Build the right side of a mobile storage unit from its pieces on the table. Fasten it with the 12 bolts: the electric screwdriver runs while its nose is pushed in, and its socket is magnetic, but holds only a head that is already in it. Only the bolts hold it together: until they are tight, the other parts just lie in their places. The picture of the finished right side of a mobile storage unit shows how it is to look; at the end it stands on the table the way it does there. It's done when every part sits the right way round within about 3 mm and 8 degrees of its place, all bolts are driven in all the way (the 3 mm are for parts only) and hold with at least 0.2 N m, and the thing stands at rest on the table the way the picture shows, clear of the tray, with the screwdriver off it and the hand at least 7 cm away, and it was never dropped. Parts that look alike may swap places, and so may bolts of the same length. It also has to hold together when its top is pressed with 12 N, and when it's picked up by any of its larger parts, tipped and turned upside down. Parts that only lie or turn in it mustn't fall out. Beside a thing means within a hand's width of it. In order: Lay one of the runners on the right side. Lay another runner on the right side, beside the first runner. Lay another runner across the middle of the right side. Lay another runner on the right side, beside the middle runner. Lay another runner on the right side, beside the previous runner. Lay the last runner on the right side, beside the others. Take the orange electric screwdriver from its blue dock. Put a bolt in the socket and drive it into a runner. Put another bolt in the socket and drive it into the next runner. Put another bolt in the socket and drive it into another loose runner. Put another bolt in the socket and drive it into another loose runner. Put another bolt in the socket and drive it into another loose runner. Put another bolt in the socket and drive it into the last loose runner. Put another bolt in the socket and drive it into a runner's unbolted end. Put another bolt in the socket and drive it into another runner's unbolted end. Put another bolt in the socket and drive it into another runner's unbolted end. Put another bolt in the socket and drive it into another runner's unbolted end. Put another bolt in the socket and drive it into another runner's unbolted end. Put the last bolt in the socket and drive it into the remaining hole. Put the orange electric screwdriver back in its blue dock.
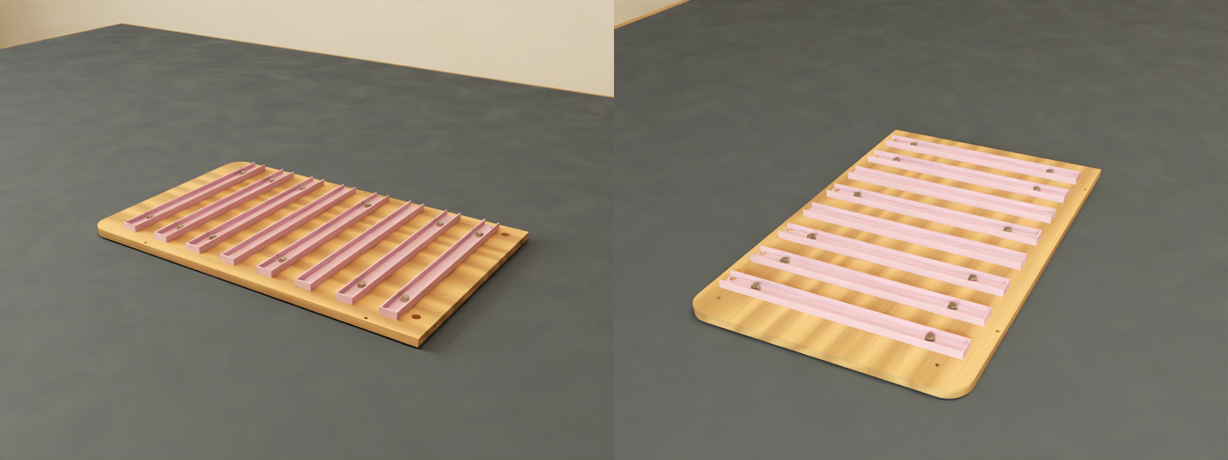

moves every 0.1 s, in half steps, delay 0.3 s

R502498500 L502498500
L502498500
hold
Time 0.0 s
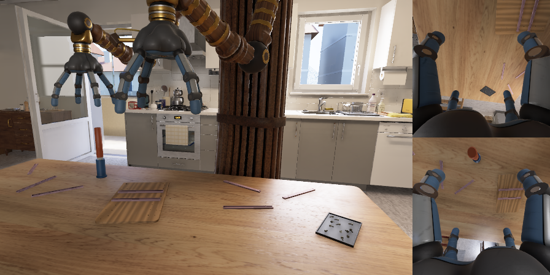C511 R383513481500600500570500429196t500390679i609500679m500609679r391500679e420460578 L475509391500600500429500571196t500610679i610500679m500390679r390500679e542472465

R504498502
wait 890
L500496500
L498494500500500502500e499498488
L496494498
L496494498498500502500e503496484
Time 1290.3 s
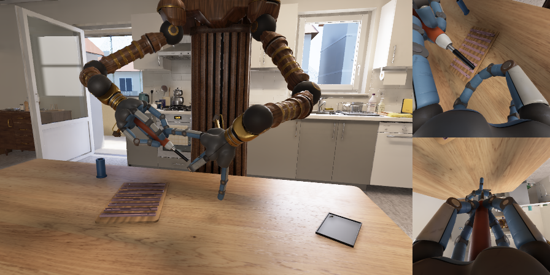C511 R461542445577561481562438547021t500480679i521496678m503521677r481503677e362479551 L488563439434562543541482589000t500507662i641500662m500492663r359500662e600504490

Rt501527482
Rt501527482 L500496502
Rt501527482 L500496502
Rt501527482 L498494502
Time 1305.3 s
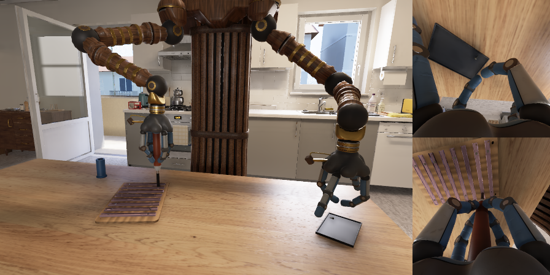C511 R452568475497600497578504562021t500480679i521497678m503521677r481503677e371449517 L609590425500600500437499578005t500512663i646500657m500488663r354500657e647493519

R498496504t502527483
R496498504t502527483
Rt502527483
R496500504t502527483
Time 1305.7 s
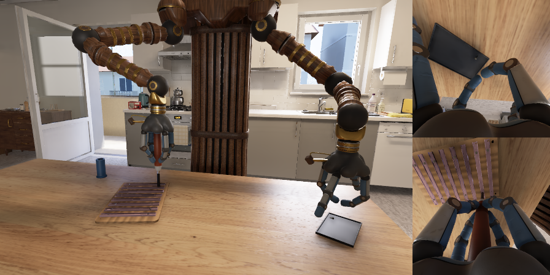C511 R452568475497600497578504562021t500480679i521496678m503521677r481503677e371449517 L609590425500600500437499578005t500512663i646500657m500488663r354500657e647493519

Rt502527483
Rt502527483
Rt502527483
R500496502t502527483
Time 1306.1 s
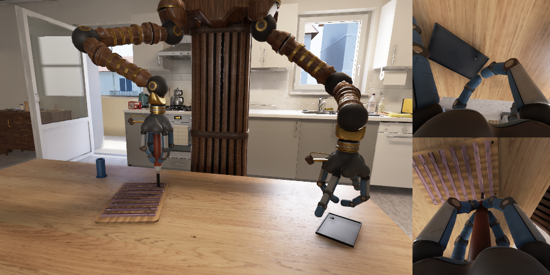C511 R452568475497600497578504562021t500480679i521497678m503521677r481503677e370449517 L609590425500600500437499578005t500512663i646500657m500488663r354500657e647493519

Rt502527483
Rt502527483
Rt502527483
Rt502527483
Rt502527483
Rt502527483
Rt502527483
Rt502527483
Rt502527483
Rt502527483
Rt502527483
Rt502527483
Rt502527483
Rt502527483
Rt502527483
Rt502527483
Rt502527483
Rt502527483
Rt502527483
Rt502527483
Rt502527483i457503467
Rt502527483r537498472
Rt502527483
Rt502527483
R498500502t502527483 L500498502500496500500
R498506502t502527483 L500498502500492500500
R500508504t502527483e507502495 L496498504498484500500
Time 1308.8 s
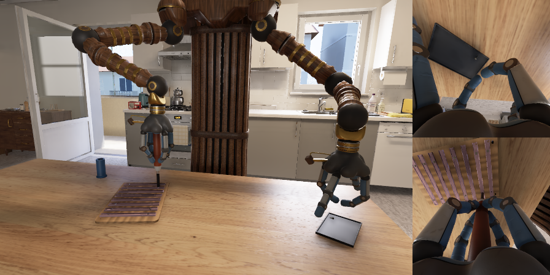C511 R452568475497600497578504562021t500480679i521496678m503521677r481503677e370449517 L609590425499600500437499577005t500512663i646500657m500488663r354500657e647493519

R500510504t502527483 L494500503498474500500
R500512504t502527483 L494502501500468500500
R498510504t502527483 L494502501500466500500e486516495
R498510504t502527483i457504467 L492502503500466498500
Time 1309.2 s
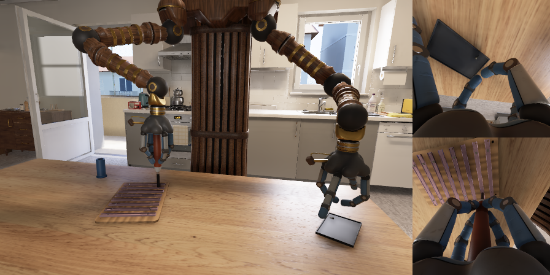C511 R452570475497600497578504562021t500480679i521496678m503521677r481503677e371449517 L609590425499600500425499566005t500512663i646500657m500488663r354500657e646495520

R498514504t502527483 L490502503500466498500
R497516506t502527483 L490500501500464500500
R497516506t500530480i459504470m496462473r537497473 L492500499500464500500
R497518506 L492502501500466500500e486514499
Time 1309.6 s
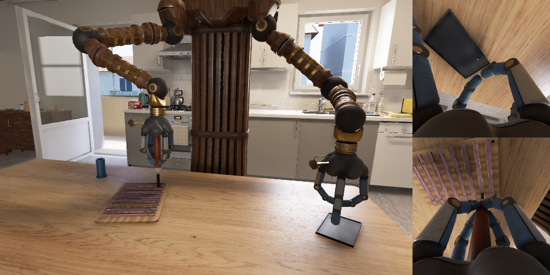C511 R452570475497600497578504562021t500480679i521496678m504521677r481503676e371450517 L607591425500600500412500547005t500512663i646500657m500488663r354500657e643499521

R497520506 L492502501498466500500
R499522506 L492502501498466500500
R499524508 L492500501500464498500
R497526508 L492500501500464498500e482512496
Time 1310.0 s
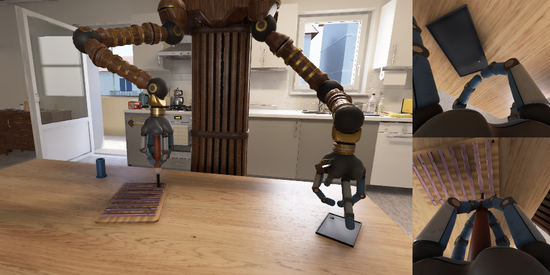C511 R452570475497600496578505562021t500480679i521496678m503521677r481503676e371450517 L606592425499600500402499521005t500512663i646500657m500488663r354500657e640503523

R497530506 L490502501500466500500
R497532506 L492500501500466500500
L490502501500466500500
R497534508 L492500499500464498500e484514501
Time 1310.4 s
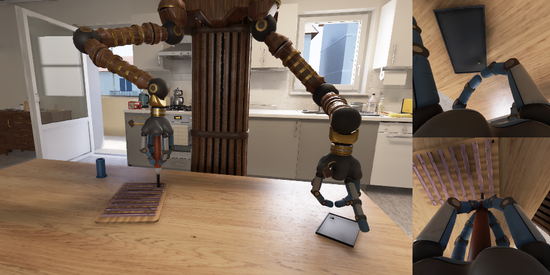C511 R452571475497600496578505562021t500480678i521496678m504521677r481503676e371450517 L605593425499600500400499493005t500512663i646500657m500488663r354500657e636506524

R497536508 L490502501500464498500
R497538508 L492500499498466500500
R497540508 L490502501500466500500
R497542508 L492502499500466498500e484510499
